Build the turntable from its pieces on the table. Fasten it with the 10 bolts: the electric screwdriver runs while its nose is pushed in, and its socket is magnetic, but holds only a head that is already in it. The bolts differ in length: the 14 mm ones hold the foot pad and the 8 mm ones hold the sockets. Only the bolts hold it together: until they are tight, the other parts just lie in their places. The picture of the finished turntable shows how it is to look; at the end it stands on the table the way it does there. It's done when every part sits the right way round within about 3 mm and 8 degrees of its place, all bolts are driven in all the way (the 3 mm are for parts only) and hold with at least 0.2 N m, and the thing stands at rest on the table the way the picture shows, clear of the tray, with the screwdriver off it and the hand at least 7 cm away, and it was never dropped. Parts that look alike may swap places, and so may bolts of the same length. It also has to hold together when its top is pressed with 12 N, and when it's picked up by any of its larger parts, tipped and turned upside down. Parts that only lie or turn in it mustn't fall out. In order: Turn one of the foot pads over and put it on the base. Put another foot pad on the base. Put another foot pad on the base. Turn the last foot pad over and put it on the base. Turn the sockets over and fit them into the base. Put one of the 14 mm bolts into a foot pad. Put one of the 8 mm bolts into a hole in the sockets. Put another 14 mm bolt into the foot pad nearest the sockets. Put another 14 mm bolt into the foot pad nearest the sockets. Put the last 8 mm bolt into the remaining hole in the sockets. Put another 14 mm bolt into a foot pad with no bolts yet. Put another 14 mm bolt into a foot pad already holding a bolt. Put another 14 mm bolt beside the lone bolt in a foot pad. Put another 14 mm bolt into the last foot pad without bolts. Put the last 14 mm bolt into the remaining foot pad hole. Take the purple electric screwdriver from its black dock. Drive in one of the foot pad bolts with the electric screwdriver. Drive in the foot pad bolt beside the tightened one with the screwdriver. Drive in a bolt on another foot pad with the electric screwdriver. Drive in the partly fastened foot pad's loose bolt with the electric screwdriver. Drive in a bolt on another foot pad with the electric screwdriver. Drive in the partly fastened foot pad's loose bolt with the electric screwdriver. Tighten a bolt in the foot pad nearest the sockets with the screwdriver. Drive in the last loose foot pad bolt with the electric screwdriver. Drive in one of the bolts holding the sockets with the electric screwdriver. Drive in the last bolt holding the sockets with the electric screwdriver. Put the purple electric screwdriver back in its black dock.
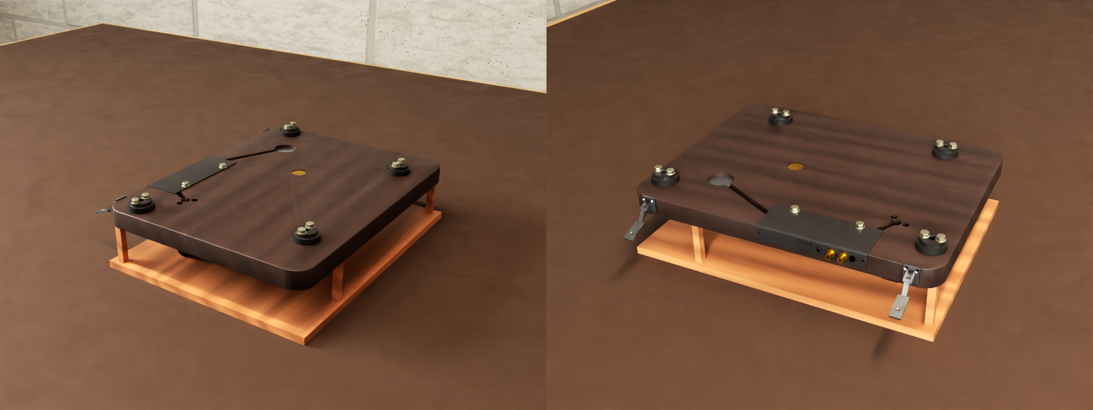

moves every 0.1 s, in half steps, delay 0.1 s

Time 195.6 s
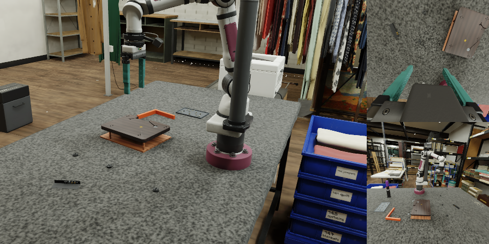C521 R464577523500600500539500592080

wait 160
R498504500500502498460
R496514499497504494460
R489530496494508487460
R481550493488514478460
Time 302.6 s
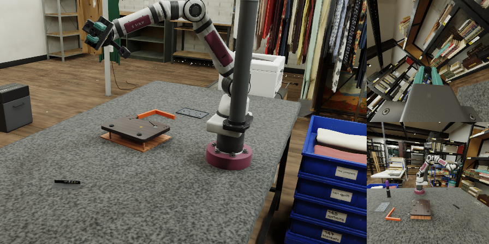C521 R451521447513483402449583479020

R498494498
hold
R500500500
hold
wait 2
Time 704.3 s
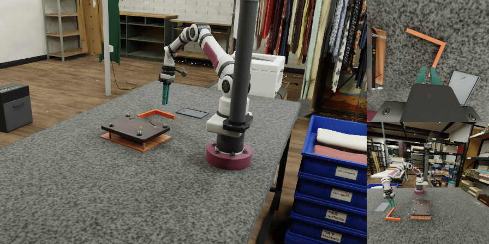C521 R486629650492599492545511589012

R575528573511568494500
R569532566512564496500
R562538557510556496500
R546536545508542499500
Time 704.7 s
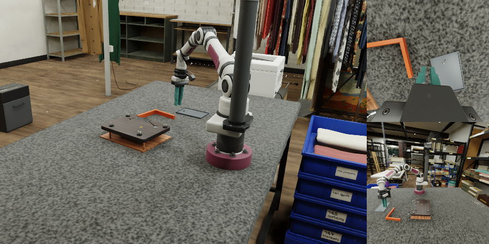C521 R502635666495600504585503553012

R531532531508528499500
R517524518506514499500
R505518507
hold
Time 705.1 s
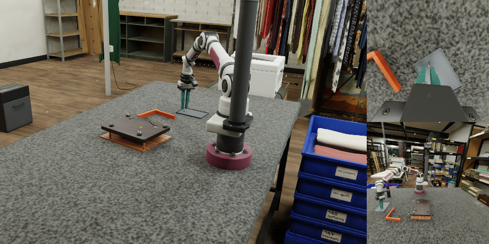C521 R508641671496600508593501538012

hold
hold
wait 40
R500502500
R500504500
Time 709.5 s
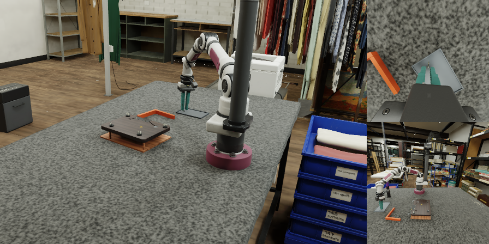C521 R508642671496600509593500538012

R500508500
R500512500
R502512500
R502510500
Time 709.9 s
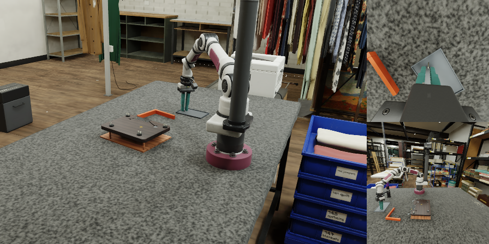C521 R508644671496600508593500538012

R500506500
hold
R500502500500502500497
hold
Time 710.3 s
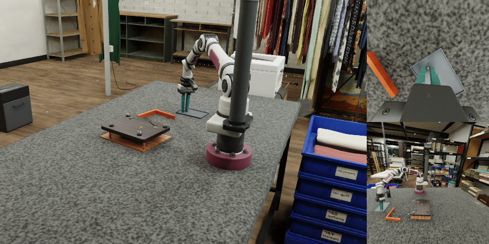C521 R508645671496600509593500538012

hold
R500502500500500500497
hold
hold
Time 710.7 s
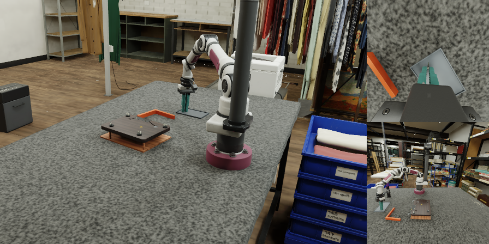C521 R508645671496600509593500537006

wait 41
R500498500
R498494498
R493482495500496498500
R488472490499490494500
R478462479500480488500
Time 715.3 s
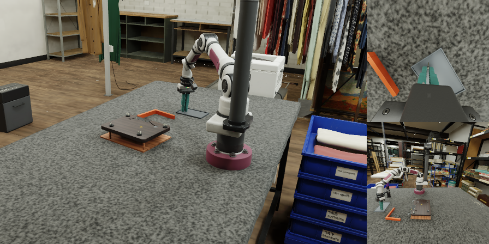C521 R508642670497600508592499539006

R464458463499468482500
R447460446500452474500
R435466434502440465500
R427468425504434461500
